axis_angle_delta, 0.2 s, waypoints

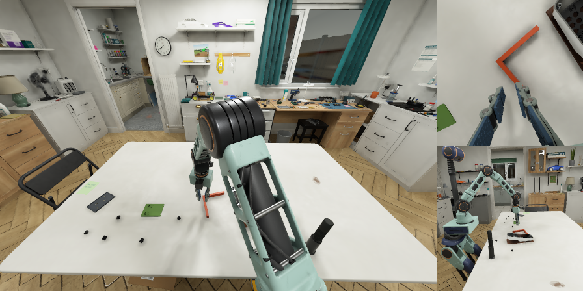R 492 225 95, 6 3 -100, -17 -98 -4, 25. Base. Head 1 33. Camera 9 137 724, 84 1 -54, 1 -100 0

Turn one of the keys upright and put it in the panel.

position: -2.4 4.2 -0.1; rotation: -0.03 -0.14 0.99 14.2
base: 0.0 0.0 0.0
head: 0.0 -0.1
